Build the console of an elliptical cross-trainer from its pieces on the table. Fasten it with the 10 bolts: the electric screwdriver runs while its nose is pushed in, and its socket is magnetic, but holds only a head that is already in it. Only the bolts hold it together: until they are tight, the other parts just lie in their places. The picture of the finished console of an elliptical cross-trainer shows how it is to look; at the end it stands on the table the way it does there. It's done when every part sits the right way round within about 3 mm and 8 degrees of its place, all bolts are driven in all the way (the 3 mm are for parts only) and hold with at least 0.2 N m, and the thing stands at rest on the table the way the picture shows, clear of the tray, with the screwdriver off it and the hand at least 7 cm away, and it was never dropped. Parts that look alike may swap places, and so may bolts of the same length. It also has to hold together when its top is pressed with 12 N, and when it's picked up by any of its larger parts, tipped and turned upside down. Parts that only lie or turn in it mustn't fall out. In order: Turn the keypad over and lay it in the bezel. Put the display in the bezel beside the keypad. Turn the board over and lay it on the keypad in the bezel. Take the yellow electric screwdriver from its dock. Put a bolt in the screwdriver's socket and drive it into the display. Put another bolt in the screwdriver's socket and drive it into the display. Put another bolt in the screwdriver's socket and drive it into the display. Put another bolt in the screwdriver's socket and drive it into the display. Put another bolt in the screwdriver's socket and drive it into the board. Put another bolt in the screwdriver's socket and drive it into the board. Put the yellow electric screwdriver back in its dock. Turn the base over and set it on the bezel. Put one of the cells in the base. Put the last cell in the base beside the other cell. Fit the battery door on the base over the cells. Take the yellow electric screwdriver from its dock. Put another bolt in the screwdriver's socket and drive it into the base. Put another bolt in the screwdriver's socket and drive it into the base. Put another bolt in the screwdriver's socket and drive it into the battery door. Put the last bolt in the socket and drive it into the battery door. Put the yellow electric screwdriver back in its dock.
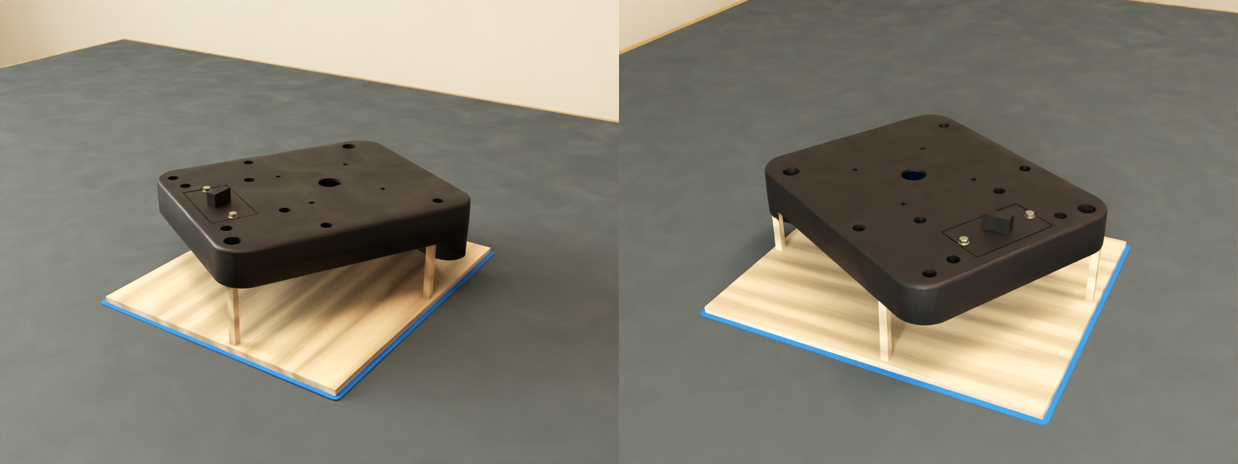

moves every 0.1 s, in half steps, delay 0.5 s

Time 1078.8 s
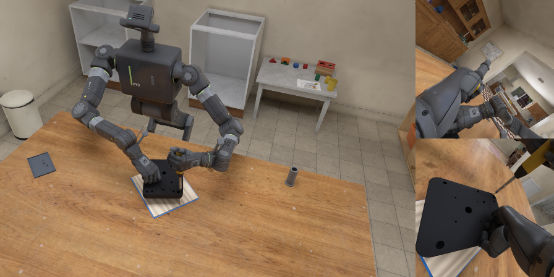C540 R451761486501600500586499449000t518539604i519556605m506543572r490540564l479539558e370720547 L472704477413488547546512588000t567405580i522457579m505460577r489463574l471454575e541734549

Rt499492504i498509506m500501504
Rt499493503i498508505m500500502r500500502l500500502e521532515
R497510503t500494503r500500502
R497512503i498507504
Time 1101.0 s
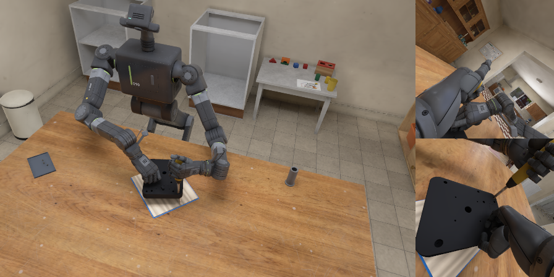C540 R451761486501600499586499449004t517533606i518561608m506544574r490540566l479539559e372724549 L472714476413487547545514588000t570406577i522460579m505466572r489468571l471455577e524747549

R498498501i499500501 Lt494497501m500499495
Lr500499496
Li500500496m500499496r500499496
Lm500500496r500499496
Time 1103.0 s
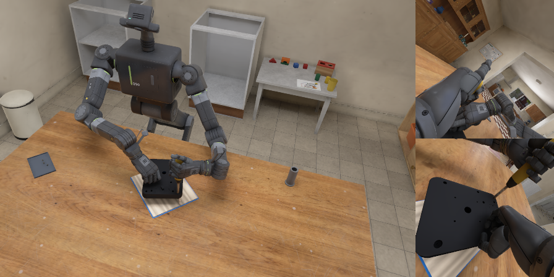C540 R451761486501600499586499449004t517533606i518560607m506544574r490540566l479539559e372724549 L472713476413485547545514588000t569407579i522462572m505468563r489471562l471456574e524747550

Ri500501500
hold
Li500499493
hold
hold
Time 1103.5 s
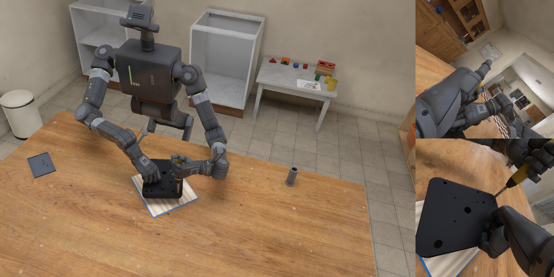C540 R451761486501600499586499449004t517533606i518560608m506544574r490540566l479539559e372724549 L472713476413485547545514588000t569407579i522462572m505469562r489471561l471456573e524747550

hold
hold
Ri499500501
hold
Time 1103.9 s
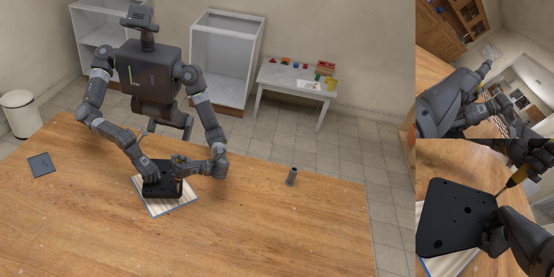C540 R451761486501600499586499449005t517533606i518561608m506544574r490540566l479539559e372724549 L472713476413484547545514588000t570408579i522463573m505470562r489471562l471456573e524747550

hold
hold
hold
hold
Li500499495
hold
hold
hold
hold
hold
hold
Ri500501500
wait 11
Ri499500501
hold
hold
Li500500496r499499496
hold
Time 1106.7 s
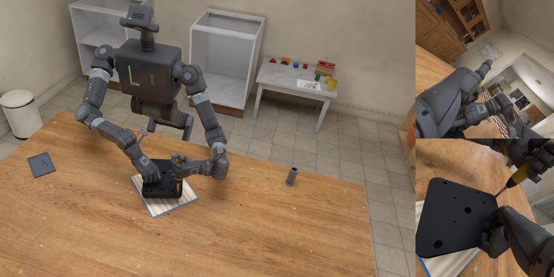C540 R451761486501600499586499449005t517533606i518561608m506544574r490540566l479539559e372724549 L472713476413484547545514588000t571408579i521463573m505470562r489471562l471456573e524747550

Li500500495
Lr500499496
hold
hold
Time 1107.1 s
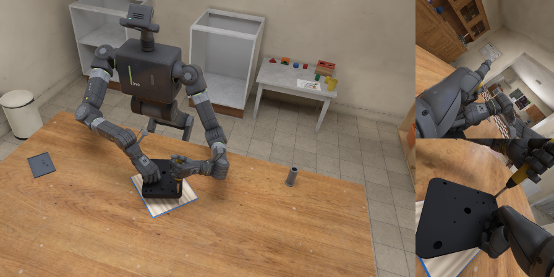C540 R451760486501600499586499449005t517533606i518561608m506544574r490540566l479539559e372724549 L472713476413485547545514588000t568407579i522463571m505469561r489471561l471456573e524747550

hold
hold
hold
hold
Ri500501500
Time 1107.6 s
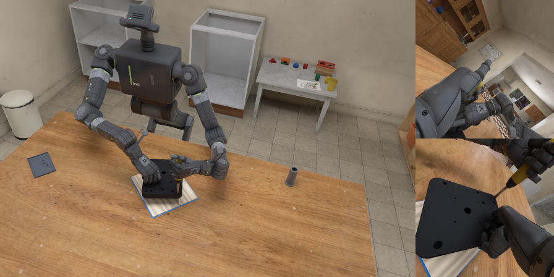C540 R451761486501600499586499449004t517533606i518560608m506544574r490540566l479539559e372724549 L472713476413484547545514588000t568407579i521463571m505469560r489471560l471456573e524747550

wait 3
R499498502
Li500500496r500499496
hold
hold
Li500500496r500499496
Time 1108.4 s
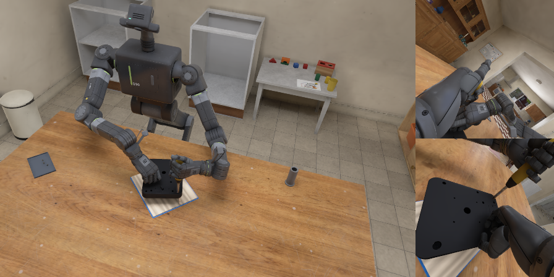C540 R451761486501600499586499449005t517533606i518561608m506544574r490540566l479539559e372724549 L472713476413485547545514588000t568406579i522464570m506469560r489472559l471456574e524747550

Ri499500500
hold
hold
hold
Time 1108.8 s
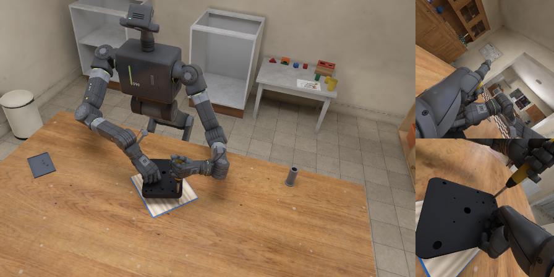C540 R451761486501600499586499449005t517533606i518561608m506544574r490540566l479539559e372724549 L472713476413485547545514588000t568407579i521464569m506469560r489472558l471456573e524747550

hold
hold
Ri500499501
hold
hold
Li500499495r500498496
hold
Ri499501500 Lr500499496
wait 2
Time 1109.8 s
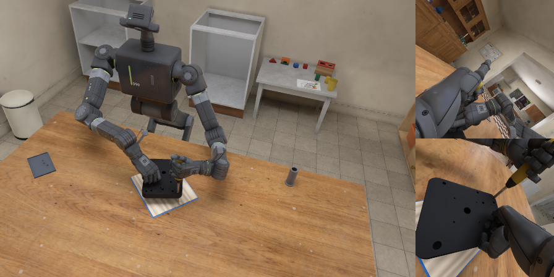C540 R451760486501600499586499449004t517533606i518560608m506544574r490540566l479539559e372724549 L472713476413485547545514588000t567406578i522464570m506470561r489473559l471455574e524747550

hold
Ri500501500
hold
hold
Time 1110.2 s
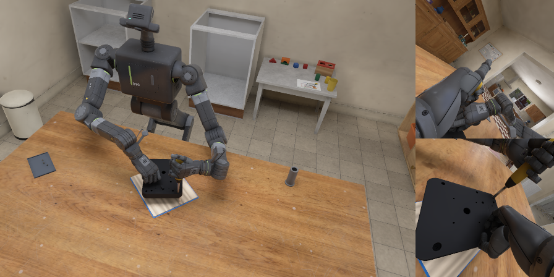C540 R451761486501600499586499449004t517533606i518560608m506544574r490540566l479539559e372724549 L471713476413485547545514588000t570407579i521465570m506470561r489473559l471455574e524747550

Lr499497492
hold
hold
hold
